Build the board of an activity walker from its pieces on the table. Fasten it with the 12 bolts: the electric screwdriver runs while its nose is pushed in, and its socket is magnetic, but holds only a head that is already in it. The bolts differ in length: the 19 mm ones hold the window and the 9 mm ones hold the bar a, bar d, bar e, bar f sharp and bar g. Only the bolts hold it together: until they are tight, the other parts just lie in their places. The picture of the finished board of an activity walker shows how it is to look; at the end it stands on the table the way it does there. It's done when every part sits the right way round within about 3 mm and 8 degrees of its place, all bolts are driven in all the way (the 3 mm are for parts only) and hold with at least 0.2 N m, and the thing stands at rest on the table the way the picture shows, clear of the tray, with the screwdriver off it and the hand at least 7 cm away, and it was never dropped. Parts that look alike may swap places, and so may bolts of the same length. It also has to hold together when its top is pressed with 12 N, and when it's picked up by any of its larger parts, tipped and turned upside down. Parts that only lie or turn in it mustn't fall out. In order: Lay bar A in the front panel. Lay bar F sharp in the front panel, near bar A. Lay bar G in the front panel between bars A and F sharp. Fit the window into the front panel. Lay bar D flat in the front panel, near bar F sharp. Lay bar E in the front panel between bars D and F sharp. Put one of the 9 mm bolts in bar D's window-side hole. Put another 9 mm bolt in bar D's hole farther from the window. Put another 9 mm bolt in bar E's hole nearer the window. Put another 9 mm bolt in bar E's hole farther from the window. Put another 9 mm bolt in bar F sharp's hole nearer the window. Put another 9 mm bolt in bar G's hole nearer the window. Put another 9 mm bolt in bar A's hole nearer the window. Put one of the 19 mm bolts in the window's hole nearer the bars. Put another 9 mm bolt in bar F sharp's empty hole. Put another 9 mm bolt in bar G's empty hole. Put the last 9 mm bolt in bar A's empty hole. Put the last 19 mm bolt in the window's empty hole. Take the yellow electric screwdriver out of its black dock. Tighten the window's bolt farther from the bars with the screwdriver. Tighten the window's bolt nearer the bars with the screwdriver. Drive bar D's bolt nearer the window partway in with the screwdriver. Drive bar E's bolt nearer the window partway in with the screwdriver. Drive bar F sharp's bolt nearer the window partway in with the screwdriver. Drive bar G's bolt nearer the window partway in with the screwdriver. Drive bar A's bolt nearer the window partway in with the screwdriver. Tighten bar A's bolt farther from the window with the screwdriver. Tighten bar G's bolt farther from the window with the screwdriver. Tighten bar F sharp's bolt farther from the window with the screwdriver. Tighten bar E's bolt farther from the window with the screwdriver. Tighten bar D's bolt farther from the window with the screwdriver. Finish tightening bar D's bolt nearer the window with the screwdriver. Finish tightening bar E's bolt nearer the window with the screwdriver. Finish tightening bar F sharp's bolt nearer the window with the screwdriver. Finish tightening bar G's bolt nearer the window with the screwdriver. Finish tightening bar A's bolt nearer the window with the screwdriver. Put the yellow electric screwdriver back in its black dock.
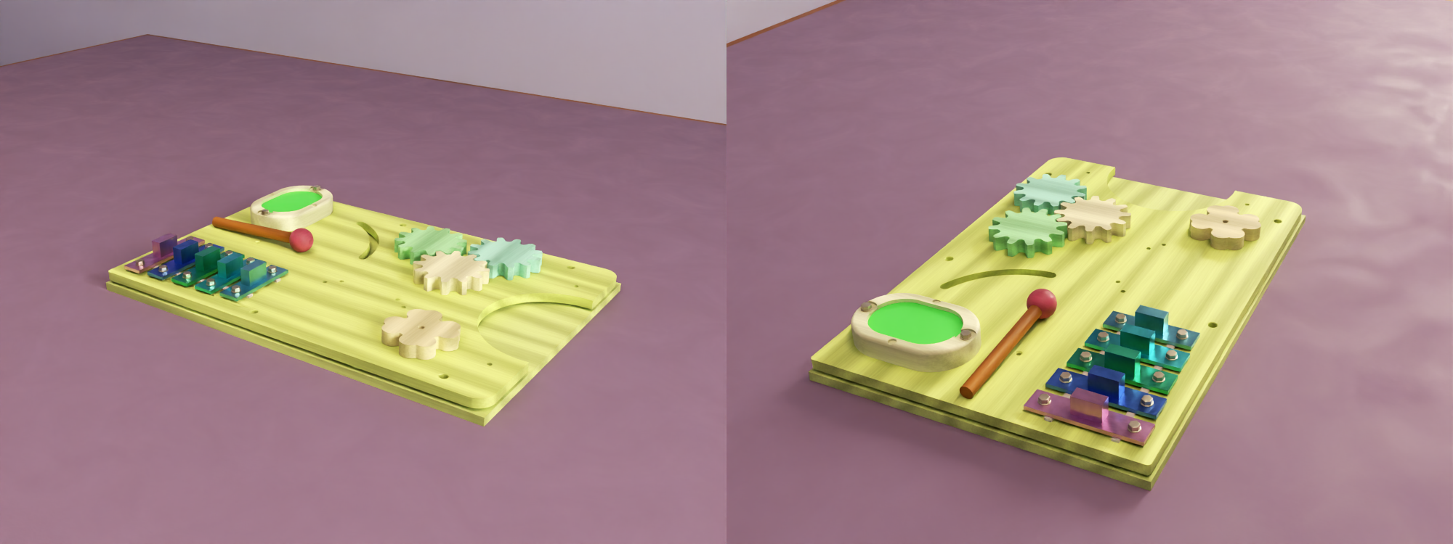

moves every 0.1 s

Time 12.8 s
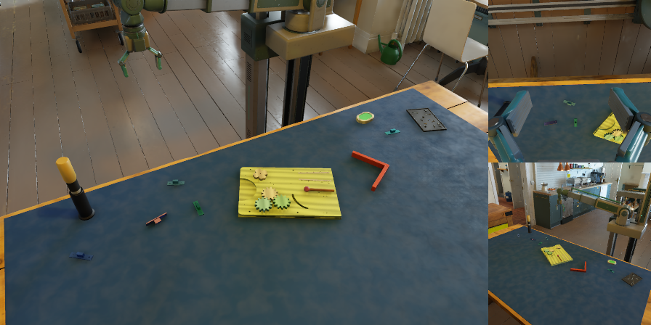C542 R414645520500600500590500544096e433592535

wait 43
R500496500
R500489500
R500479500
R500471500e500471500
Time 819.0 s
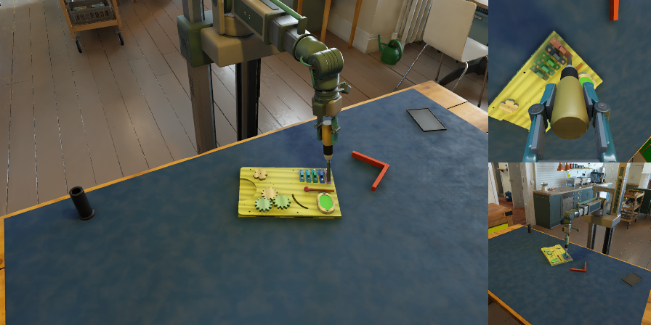C542 R558670465516597484570477433034e539614497

R486505514490500490500
R487505512491500490500
R490503510492500492500
R493499505
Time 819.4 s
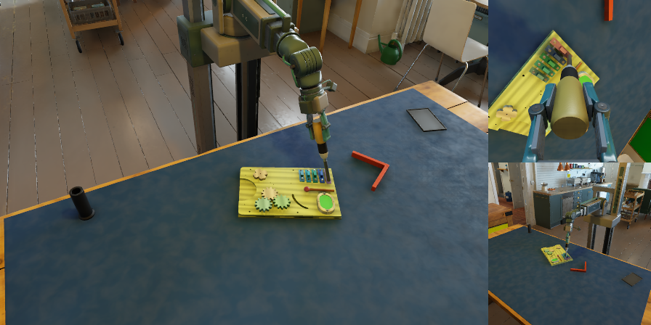C542 R553672470527593474567462436034e529618508

R498493501499500499500
R502485494504500504500
R506481488509500509500
R509479482512500513500
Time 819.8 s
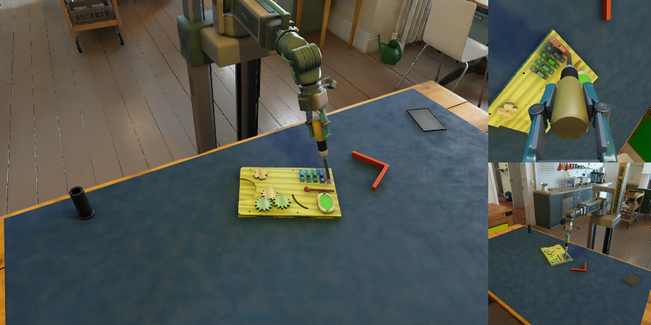C542 R554669469525594476568466435034e531614506

R511481479514500515500
R511486478514500516500
R510491480514500515500
R508494484511500512500
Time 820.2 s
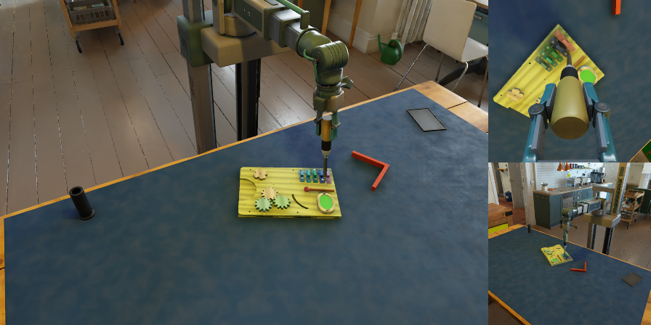C542 R557664462507599492572489431034e543608489

R506496489508501508500
hold
R501499498
hold
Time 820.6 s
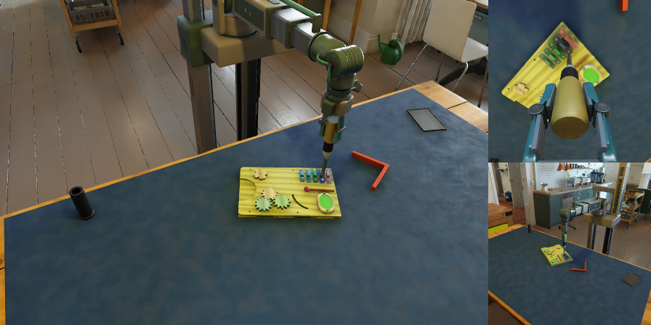C542 R559663459500600499572499430034e548607482

hold
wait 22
R500500500501500500500
R501502500
R501504500
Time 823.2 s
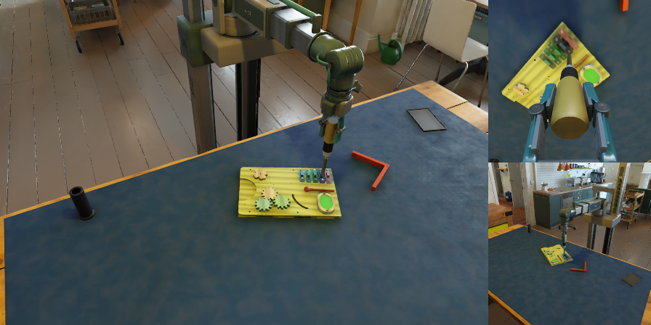C542 R559663459500600500572500430034e548607481

R502505501
R501506501
R501507501501500500500
R501507501
